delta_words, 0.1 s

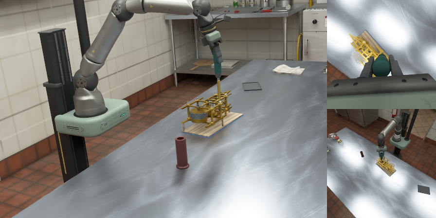R 194 376 1696, 27 96 6, 24 0 -97, 35. Base. Camera 1443, -3 32 95, 100 9 0

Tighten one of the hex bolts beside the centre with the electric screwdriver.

R right 1 down 6 away 3 tipaway 0 close 10 B500500500
